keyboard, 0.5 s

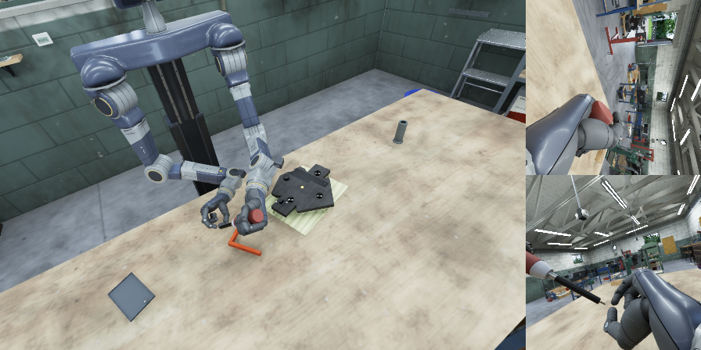R -232 671 473, 20 36 -91, -77 -52 -37, 0, tips 18 35 106, 19 55 108, 6 45 62, -10 43 56, -22 42 51. L -131 496 351, -63 -32 -71, -46 -58 67, 0, tips 36 -63 103, 19 -35 73, 5 -34 73, -9 -29 69, -20 -28 67. Base. Camera 829, -8 68 73, 99 12 0

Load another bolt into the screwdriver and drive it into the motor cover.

R> d2 r2 w49 i3 q7 j6 thumb 0 1 0 index 0 1 0 middle 0 -2 9 ring 1 -4 8 little 0 -1 5 L> d16 r4 w36 k2 q1 l4 little -1 0 1
